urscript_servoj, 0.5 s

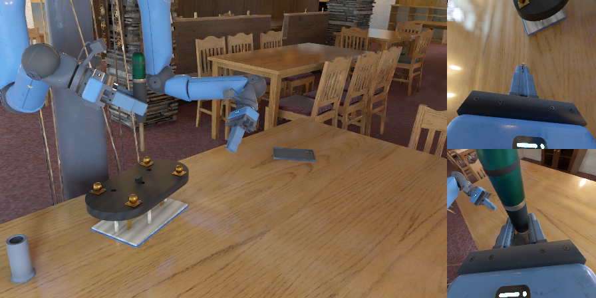R joints -1 -4 127 54 -85 131, 465 -29 306, 38 81 -44, 90 -43 0, 30. L joints 40 -5 103 48 -103 52, 410 282 120, 37 -65 -66, -89 -5 -45, 2. Torso joints 724. Base. Camera 1291 -403 573, -74 55 -38, 58 81 3
servoj([-0.0168, -0.0655, 2.2111, 0.9456, -1.4799, 2.2835]) # right
rq_move(174) # right
servoj([0.7008, -0.0892, 1.7905, 0.8422, -1.7985, 0.9036]) # left
rq_move(250) # left
set_torso([0.724])
set_base([0.000, 0.000, 0.0000])

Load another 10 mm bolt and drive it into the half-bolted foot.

servoj([-0.0456, -0.0916, 2.2457, 0.9328, -1.4659, 2.3043]) # right
rq_move(255) # right
servoj([0.4566, -0.1548, 1.7509, 1.1174, -1.6472, 1.2212]) # left
rq_move(255) # left
set_base([0.000, 0.000, -0.0001])
